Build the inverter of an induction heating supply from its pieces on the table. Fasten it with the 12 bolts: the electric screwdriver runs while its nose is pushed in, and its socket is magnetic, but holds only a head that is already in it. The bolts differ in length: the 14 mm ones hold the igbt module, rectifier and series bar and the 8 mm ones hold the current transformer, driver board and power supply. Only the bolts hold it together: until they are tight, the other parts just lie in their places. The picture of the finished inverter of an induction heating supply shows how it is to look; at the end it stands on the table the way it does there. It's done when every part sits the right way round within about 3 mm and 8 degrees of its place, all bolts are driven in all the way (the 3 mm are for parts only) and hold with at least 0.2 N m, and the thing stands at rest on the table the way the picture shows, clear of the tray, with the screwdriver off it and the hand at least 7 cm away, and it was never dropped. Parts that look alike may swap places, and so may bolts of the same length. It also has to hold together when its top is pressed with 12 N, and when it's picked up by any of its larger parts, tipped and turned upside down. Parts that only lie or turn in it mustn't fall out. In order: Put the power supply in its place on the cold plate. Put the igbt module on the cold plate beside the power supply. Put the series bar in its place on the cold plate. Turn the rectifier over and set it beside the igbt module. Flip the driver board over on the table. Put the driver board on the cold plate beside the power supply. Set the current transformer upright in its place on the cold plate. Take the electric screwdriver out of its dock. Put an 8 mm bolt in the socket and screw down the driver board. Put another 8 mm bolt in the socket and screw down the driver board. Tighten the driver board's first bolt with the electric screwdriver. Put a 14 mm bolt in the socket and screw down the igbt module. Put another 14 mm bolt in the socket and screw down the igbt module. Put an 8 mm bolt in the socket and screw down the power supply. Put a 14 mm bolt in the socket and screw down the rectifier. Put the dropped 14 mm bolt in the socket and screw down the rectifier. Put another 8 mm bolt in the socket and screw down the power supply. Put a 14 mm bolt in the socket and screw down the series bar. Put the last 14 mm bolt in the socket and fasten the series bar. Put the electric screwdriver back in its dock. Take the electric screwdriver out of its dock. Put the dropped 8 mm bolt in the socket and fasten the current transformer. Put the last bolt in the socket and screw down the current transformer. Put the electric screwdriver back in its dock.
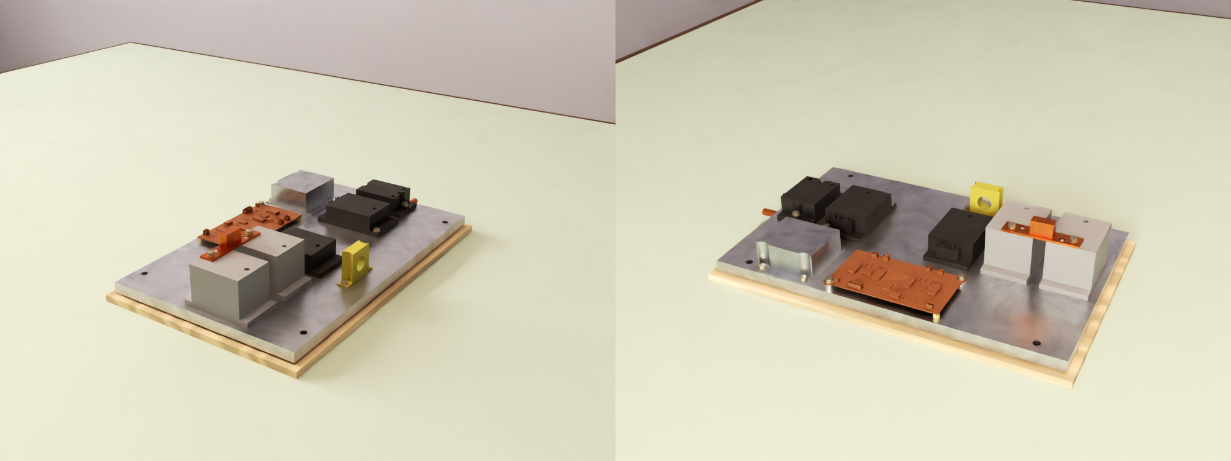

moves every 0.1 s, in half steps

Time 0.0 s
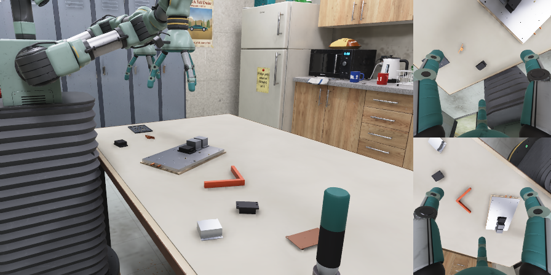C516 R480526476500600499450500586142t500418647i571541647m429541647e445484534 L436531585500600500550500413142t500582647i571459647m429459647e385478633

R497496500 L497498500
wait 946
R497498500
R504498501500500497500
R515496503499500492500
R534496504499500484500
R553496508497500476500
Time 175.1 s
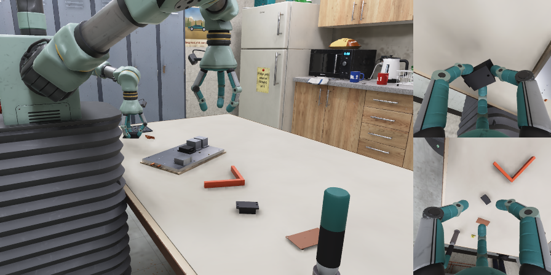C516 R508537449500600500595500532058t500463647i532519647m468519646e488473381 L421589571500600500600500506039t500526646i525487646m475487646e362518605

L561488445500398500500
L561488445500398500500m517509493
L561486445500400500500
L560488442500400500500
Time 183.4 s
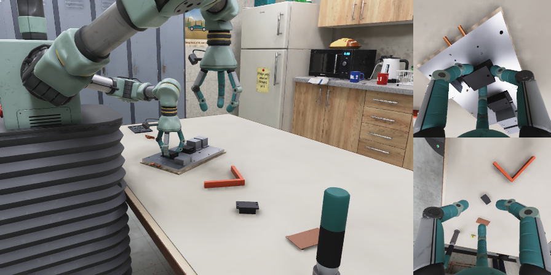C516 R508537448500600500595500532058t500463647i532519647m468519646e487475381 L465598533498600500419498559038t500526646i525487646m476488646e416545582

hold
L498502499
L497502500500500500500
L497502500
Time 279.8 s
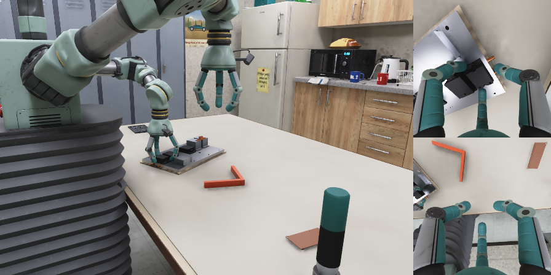C516 R508536448500600500491500400049t500467647i529516646m472516646e488476380 L459599522499600499440498420061t500534646i535480646m463480646e424521581

Li501498501m499499501
Li499500501m505502501
Li498502500m508504500
Li498502500m506504500
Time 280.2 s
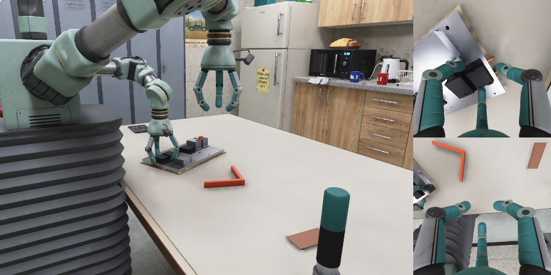C516 R508536448500600500491500400049t500467647i529516646m472516646e488476380 L459599522499600499440498420063t500537646i536479647m466480647e424521581

hold
Li499501500
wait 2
L497494500i497501500
L497486500i497502500
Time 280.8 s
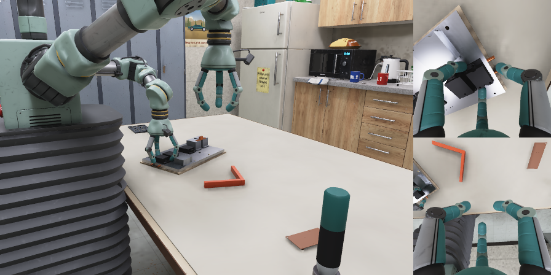C516 R508536448500600500491500400049t500467647i529516646m472516646e488476380 L459599522499600499440498420060t500537646i535480647m468482647e424521581

L497476500
L497464500
L497452500
L497440500
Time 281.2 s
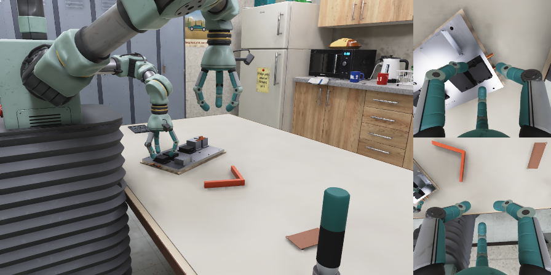C516 R508536448500600500491500400049t500467647i529516646m472516646e488476380 L459594522499600499440498420058t500537646i532481647m468482647e424518581

L497434500
L497434500
L498444499
L497458500
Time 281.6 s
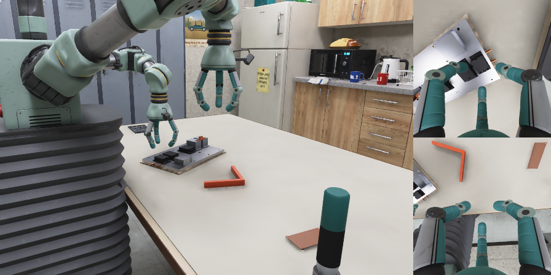C516 R508536448500600500491500400049t500467647i529516646m472516646e488476380 L459584521499600499440498420058t500537646i532481647m468482647e424511581

L497474500
hold
hold
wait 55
R498498499t500494500i504503500m495503500
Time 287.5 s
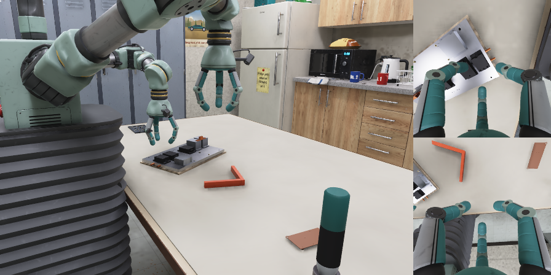C516 R508536448500600500491500400049t500467647i529516646m472516646e488476380 L459581521499600499440498420058t500537646i532481647m468482647e423509581

R503504495500498500500t500489500i510506500m490506500 L497496505
R512510489500496500500t500490500 L493494510
R523522477500492500500 L489490519
R536532466500490500500e508538481 L486486527
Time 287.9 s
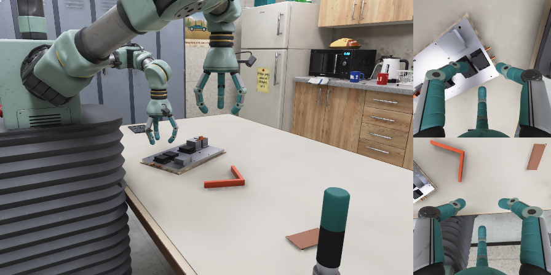C516 R510538446500600500492500400070t500457647i537521646m463522646e488477379 L458581523499600499440498420058t500537646i532481647m468482647e422509582

R549544454500486500500 L482480536
R562556443500484500500e511560471 L479476544503500500500
R570566435501480498500e512568469 L475472553
R575572431500478497500 L472470561
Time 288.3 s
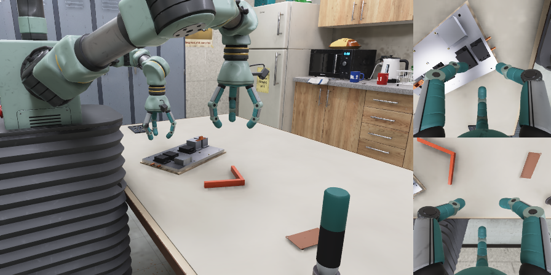C516 R519547438499600500501500400072t500456647i538522646m462522646e489486374 L455578529499600499440499420058t500537646i532481647m468482647e417506587

R578574430500478497500 L469466569
R577574432498478499500e509560484 L466464574
R577574432500478500500 L463464577
R577574432500478500500 L462464578
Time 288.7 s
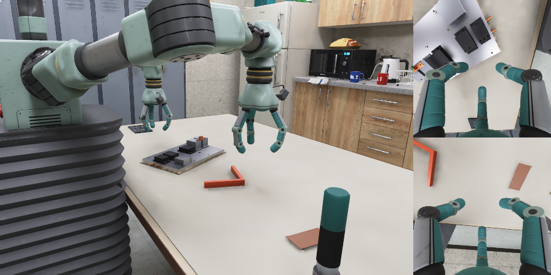C516 R532559427500600500513500401072t500456647i538522646m462522646e490495371 L451573540500600500440499420058t500537646i532481647m468482647e405502593

R578574430501478498500 L465462578
R578574430500478497500 L463462577
R577574429500478497500 L463462577
R577574429500478497500 L462462578
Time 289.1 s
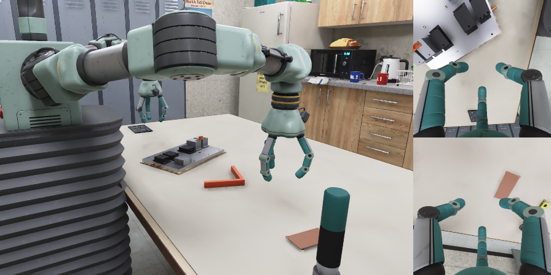C516 R545571416500600501525501403072t500456647i538522646m462522646e492502371 L445567552500600500440499420058t500537646i532481647m468482647e392499598

R574572432500478497500 L462462578
R569572436500480497500 L462462578
R561572445498482499500 L464464575
R551572452498486499500 L465466571
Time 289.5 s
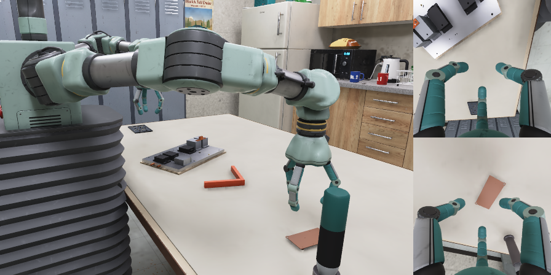C516 R557583406500600500536500407072t500456647i538522646m462522646e495508375 L440562565500600499440499420058t500537646i532481647m468482647e379497601

R537572465498490499500 L470468564501500498500
R524568476500492497500 L473472556
R512558486 L478476546
R503548495501498498500 L482480536
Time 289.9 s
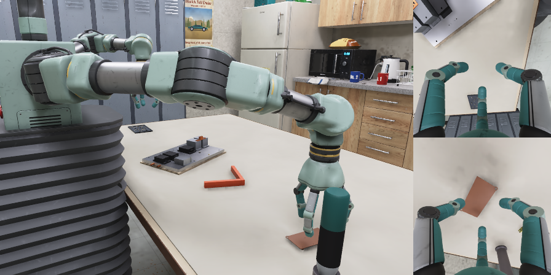C516 R562595401500600500541500409072t500456647i538522646m462522646e498514379 L436557574500600500440500420058t500537646i532481647m468482647e370496602

R498536499 L486486527
R497524500 L489490519502500501500
R497512500
hold
